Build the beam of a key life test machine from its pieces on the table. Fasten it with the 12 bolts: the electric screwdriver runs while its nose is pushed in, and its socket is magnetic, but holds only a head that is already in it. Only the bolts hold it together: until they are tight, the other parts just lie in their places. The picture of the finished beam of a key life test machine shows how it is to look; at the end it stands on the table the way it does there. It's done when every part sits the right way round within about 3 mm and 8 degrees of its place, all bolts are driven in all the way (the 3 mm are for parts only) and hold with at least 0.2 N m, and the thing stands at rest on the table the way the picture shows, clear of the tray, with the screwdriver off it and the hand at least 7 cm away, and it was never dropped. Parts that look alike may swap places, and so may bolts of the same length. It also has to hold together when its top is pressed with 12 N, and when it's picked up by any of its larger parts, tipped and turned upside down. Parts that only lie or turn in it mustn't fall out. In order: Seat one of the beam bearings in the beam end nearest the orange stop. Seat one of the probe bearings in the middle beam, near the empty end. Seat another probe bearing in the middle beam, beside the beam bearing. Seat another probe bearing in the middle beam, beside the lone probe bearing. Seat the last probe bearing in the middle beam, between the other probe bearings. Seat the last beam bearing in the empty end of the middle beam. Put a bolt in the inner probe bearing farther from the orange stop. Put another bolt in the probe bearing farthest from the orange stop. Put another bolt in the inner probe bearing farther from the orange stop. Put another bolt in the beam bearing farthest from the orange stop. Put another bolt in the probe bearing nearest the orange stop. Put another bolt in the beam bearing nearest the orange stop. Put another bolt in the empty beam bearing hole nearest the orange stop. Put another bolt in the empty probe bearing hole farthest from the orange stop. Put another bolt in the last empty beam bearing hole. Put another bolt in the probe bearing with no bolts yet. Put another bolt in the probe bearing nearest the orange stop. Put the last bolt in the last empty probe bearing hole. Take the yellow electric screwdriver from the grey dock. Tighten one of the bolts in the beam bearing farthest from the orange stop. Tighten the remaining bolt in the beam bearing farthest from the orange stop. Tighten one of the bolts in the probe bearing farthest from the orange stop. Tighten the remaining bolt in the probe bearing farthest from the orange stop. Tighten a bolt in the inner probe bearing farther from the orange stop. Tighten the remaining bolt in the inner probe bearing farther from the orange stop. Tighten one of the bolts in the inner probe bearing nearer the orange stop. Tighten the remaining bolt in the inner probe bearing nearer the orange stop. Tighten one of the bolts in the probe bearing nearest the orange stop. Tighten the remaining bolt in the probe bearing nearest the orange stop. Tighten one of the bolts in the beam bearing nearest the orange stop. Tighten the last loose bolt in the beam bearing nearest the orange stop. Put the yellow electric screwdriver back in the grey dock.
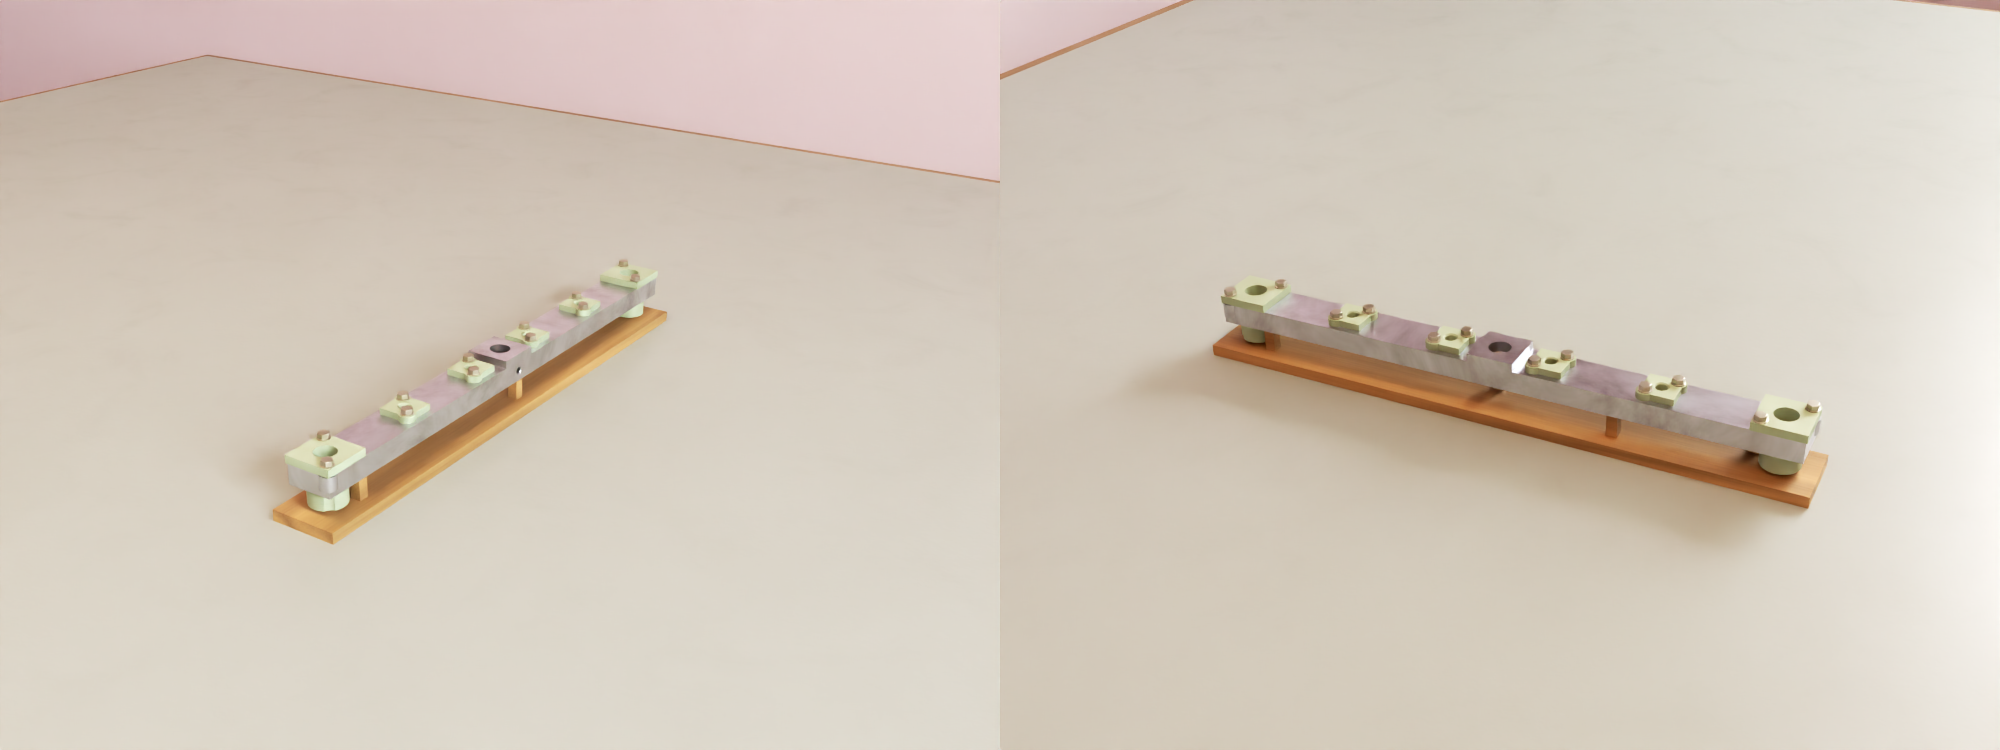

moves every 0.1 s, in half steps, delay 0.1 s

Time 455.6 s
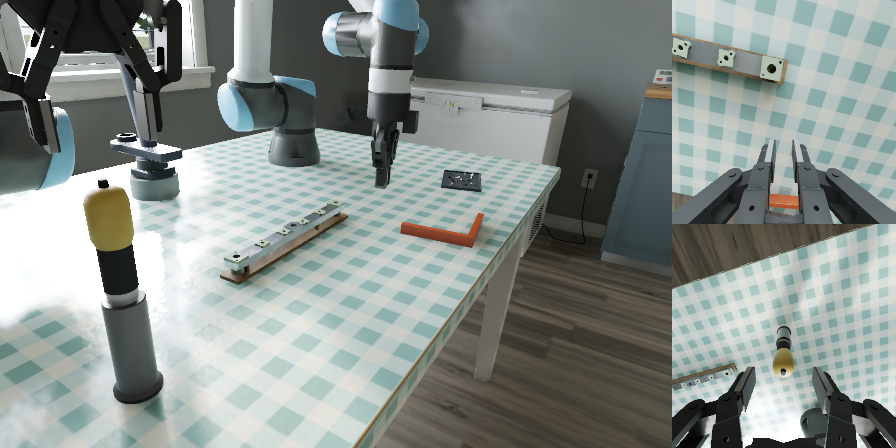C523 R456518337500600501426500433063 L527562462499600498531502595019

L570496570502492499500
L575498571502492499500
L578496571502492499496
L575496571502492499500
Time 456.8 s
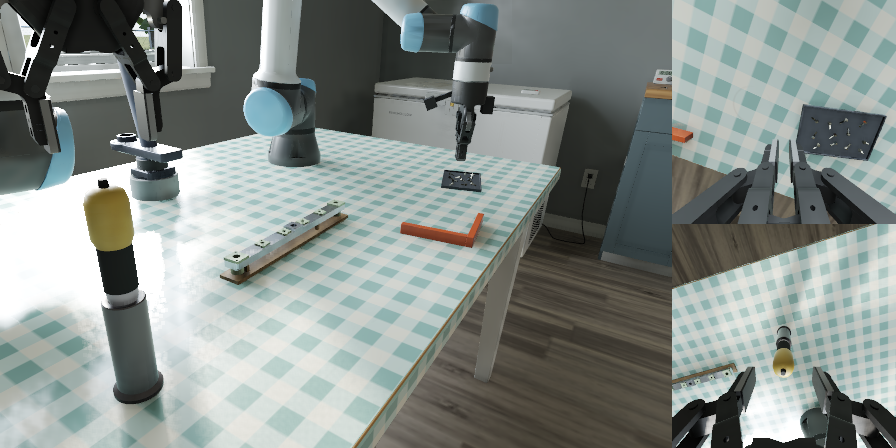C523 R456518337500600501426500433063 L575560508500600499513501599012

L571500569502492499500
L566506565502492499500
L554514551502494499500
L535520533502496499500
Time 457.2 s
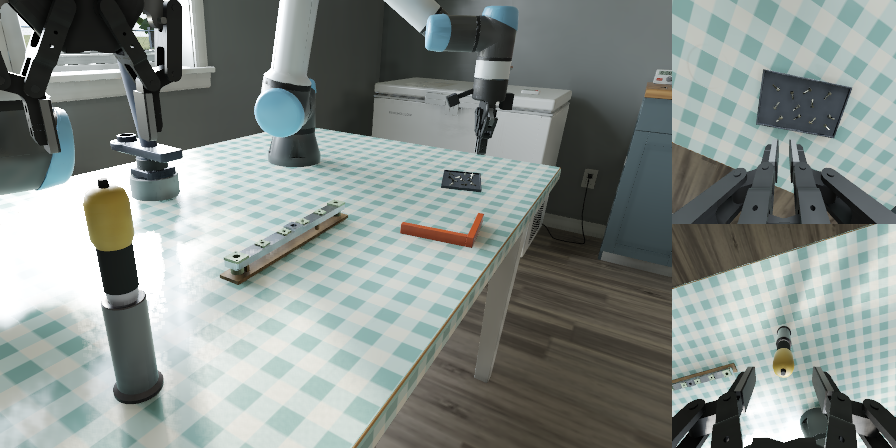C523 R456518337500600501426500433063 L592561525500600499506501600012

L518522517
L504518507
L498512501
hold
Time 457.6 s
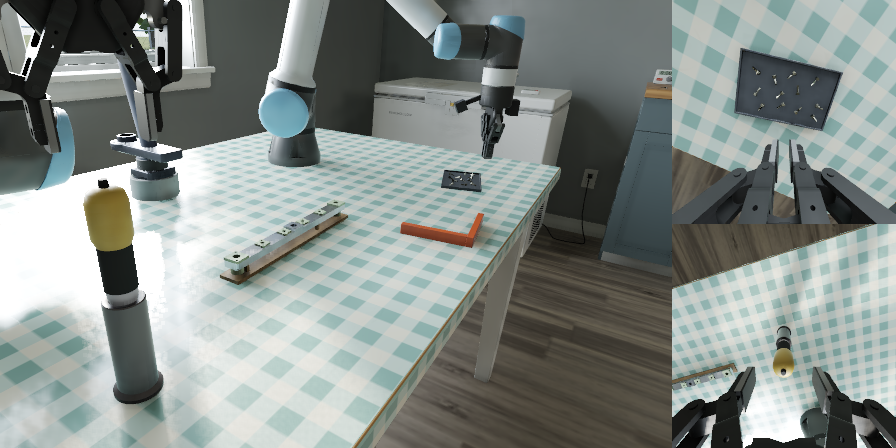C523 R456518337500600501426500433063 L595565529500600500505500600012

hold
hold
hold
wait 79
L497502502501500509500
